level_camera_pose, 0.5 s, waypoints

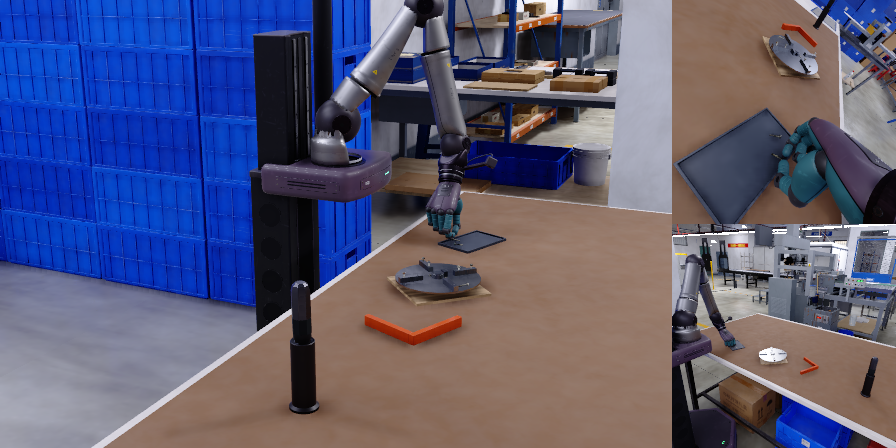R 282 672 2108, 13 99 2, -47 8 -88, 0, tips 17 37 106, 18 57 108, 6 43 74, -10 40 66, -21 39 60. Base. Camera 682, 0 29 96, 100 1 0
R570668777513599502453508412000t500500500i500500500m500500500r500500500l500500500 B500500500

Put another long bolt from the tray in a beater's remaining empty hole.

R571671776513599502454508412000
